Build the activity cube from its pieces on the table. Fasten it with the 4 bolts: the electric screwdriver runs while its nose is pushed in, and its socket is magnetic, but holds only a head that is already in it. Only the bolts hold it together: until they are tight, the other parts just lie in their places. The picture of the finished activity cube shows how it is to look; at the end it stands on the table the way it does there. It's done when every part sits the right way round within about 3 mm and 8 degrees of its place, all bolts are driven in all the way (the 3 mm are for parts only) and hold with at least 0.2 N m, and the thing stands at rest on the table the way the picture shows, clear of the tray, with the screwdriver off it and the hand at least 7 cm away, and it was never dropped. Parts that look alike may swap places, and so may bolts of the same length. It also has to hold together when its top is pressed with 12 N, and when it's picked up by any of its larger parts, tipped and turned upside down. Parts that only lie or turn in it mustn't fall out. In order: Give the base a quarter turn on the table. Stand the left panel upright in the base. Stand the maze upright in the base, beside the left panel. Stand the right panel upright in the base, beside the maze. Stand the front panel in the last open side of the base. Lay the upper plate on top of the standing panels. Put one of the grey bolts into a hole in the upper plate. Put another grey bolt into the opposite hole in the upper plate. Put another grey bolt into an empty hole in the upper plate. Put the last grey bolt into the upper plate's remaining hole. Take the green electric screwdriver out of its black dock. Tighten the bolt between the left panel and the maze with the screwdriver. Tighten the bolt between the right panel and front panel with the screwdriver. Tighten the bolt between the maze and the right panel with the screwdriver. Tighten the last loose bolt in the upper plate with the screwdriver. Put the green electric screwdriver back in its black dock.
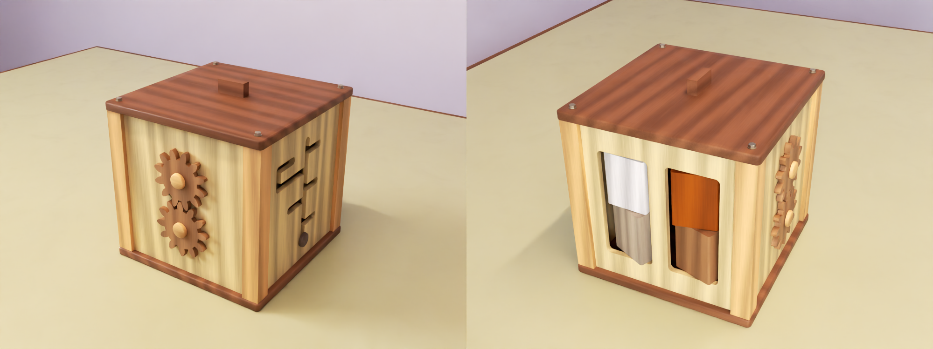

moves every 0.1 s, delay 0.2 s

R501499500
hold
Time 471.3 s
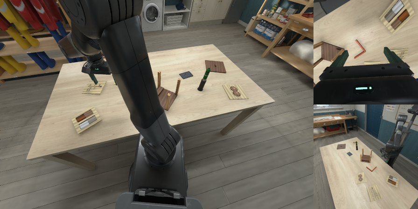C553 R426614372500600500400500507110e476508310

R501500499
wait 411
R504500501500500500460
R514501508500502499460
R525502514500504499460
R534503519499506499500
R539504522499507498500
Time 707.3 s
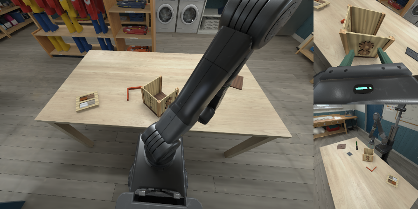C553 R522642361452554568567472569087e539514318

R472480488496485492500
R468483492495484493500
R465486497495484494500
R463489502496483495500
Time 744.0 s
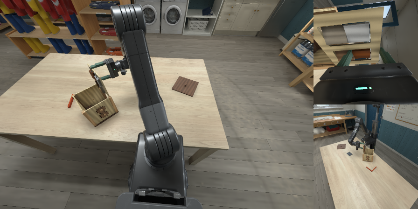C553 R404611389413501450499400499083e474536362

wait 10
R501499499500500500508
R501502499
R501506499
R500511499
R500514499
R500518499
R500522499
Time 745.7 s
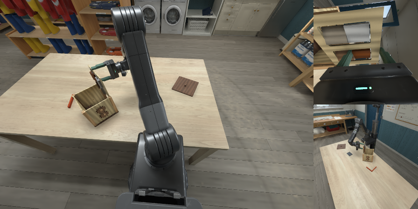C553 R404615389413501450499400500083e473539364

R500525499
R501526499
R501527499
R501527499
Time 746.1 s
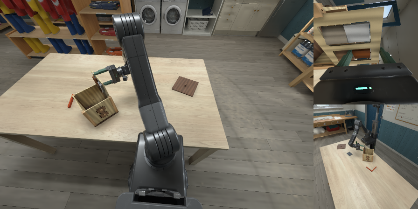C553 R404627389413501450499400500083e471546370

R501526499
R501526500
R500524499
R500522499
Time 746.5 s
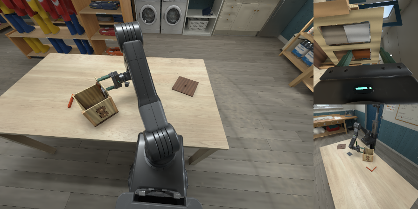C553 R404638389413501450499400499083e469555375

R500517499
R501513499
R501509499
R500507500
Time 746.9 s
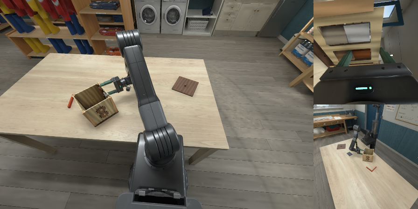C553 R404648389413501450499400499083e467562379

R500505499
R500503499
R500501499
hold
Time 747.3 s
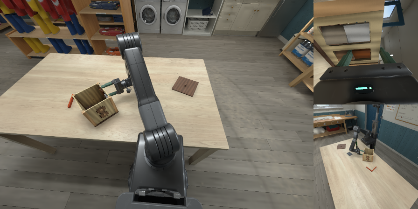C553 R403651389413501450499400499083e467564380

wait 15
R500501499500500500514
R500501499500500500508
hold
hold
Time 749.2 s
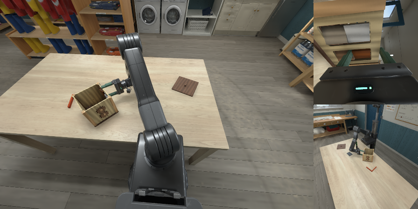C553 R403651389413501450499400500094e467564380

hold
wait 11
R502498500
R506498502
R510496504
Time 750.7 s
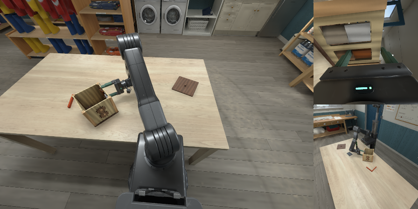C553 R403651389413501450499400500091e467564380

R513492506
R515486507
R516480507
R515477507
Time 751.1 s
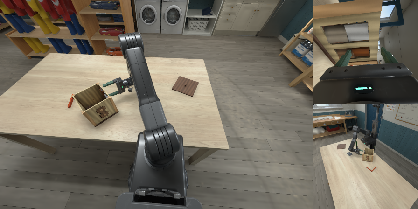C553 R408649392413501450499400500091e471562380

R513478506
R510482504
R505490501
hold
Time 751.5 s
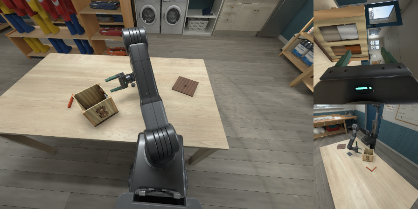C553 R414639395413501450499400500091e476556378

R500500499
hold
hold
hold
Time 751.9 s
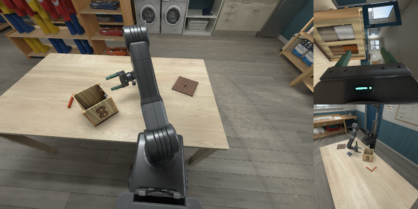C553 R414638395413501450499400500091e476556378

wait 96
R506500501500501498460
R517502506500503494460
R528504510500504490460
R536505512500505488500
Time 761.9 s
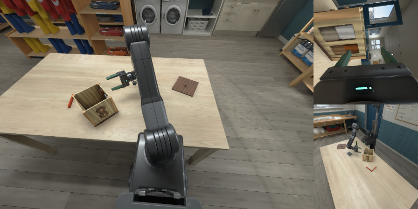C553 R418639397412505452494400500091e478554377

R540506513501505486460
R543507513501505485461
R544507513500506485500
R545506513500507485500
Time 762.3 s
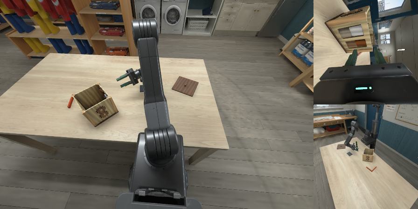C553 R435642403412523459474403501051e488548376

R545506513501507485500
R545507512501506485500
R545508511500506485500
R545507511501507485500
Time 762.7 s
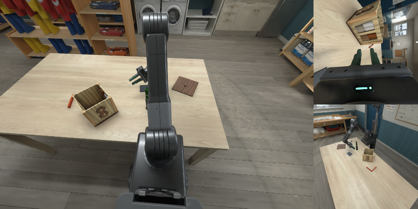C553 R455645409416543468453412504027e498543372

R546507511501507485500
R545507511501507485500
R545507511501507485500
R545507511501507485500
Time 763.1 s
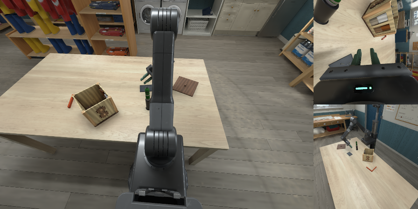C553 R478649415426564479433426511027e505539369

R546507511501507485500
R546506511501507485500
R546506512501507485500
R546506512501507485500
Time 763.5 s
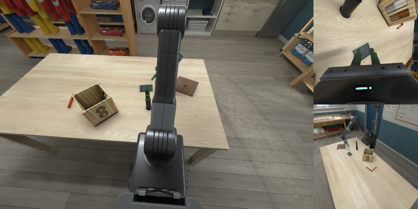C553 R496652419438577486421441517027e511538367

R546506512500507485500
R546506511500507485500
R547507511501507484500
R547506511501507484500
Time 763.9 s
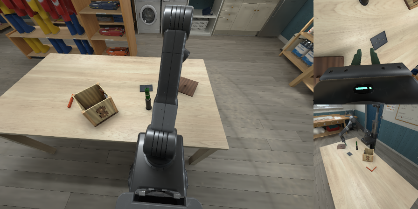C553 R520655426459591493412462527027e516538367

R547505511501507485500
R547505510501507485500
R546506510501507485500
R545505510502507486500
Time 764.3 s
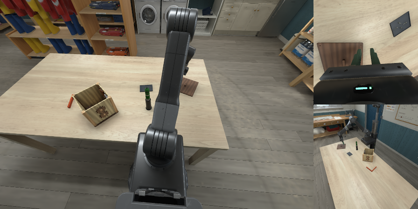C553 R541658430480598497409482537027e520540368

R541504509502507487500
R535503507501506488500
R525502505501504491500
R511501502
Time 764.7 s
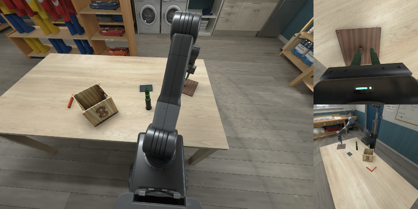C553 R558659434498600500411498546027e524544370

hold
hold
hold
hold
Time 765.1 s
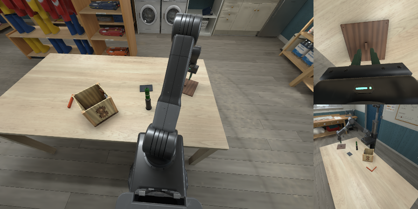C553 R560660435500600501411499546027e524544370

hold
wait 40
R500506500
R501513502
R501519504
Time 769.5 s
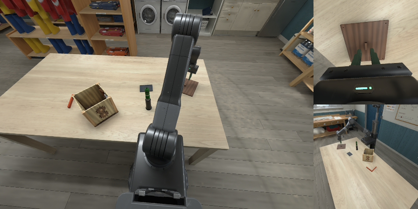C553 R560661435500600501411499546027e525545371

R501522504
R501524504
R501524504
R501522502
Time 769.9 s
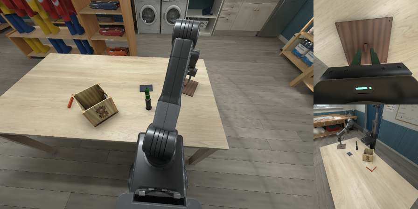C553 R561671437499600500411499546027e526552375

R501519501
R500513501
R500509500
R500504499
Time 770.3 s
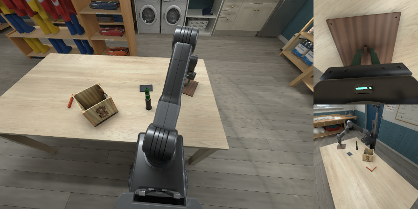C553 R561680438499600500411499546027e527558379

hold
R499499499
hold
hold
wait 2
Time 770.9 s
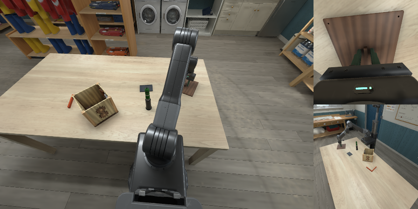C553 R561681438500600501411499546027e527559379

hold
hold
hold
hold
R500499500500500500474
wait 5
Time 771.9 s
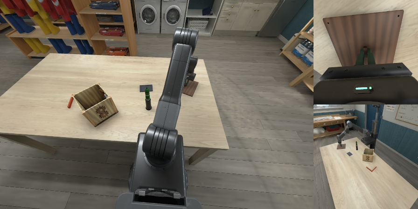C553 R561681438499600500411499546009e527559379

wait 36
R499498499
R498491499
R496482499499498500500
R492474497499495501500
R488471496498493501500
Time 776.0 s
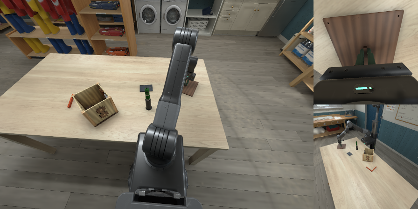C553 R561679438499600500411499546009e526557378

R483470493497489502500
R478471491497486503500
R474470490497485504500
R471470489496484504500
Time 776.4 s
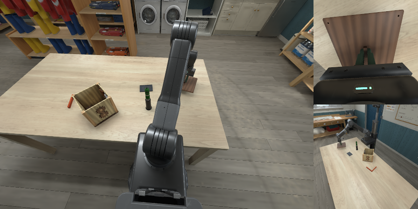C553 R555666436497600496406498533009e522548373

R470470488497484504500
R469471488497484504500
R469471487497483504500
R468473486498483504500
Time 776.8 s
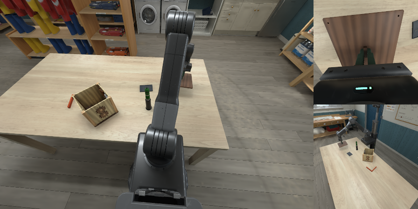C553 R542654431493599491401494509009e515539367

R468473486498484503500
R467474486498484503500
R466475485499484504500
R465476484499484504500
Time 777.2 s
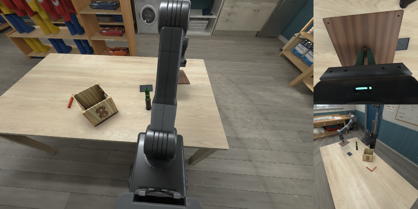C553 R526641425491598485403488480009e508531360

R465477484499484503500
R465478484499484503500
R464480484499483503500
R464481484499483503500
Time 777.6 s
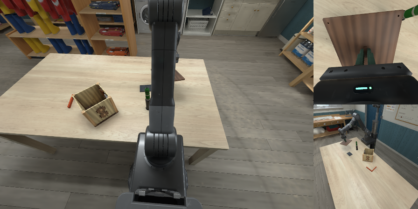C553 R513632419490598481410483459009e500524352

R464483484500484503500
R463485482501484502500
R463486482501483502500
R464488482501483502500
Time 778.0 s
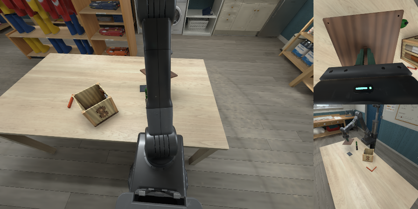C553 R496624412492597479425480438009e493519344

R464490482501483502500
R464491482501483502500
R464493482501483502500
R464494482502483502500
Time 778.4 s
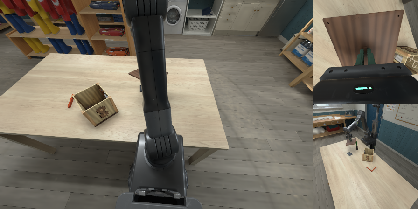C553 R478619403495598479447480418009e487515336

R464495481502483502500
R465496481502483502500
R465498482502484501500
R466500482502484501500
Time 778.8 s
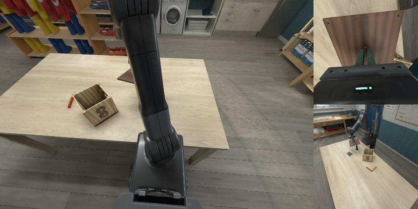C553 R462618395499598481472481406009e482513329

R466501481503483502500
R466501481503483502500
R466502479503483502500
R466504479503483502500
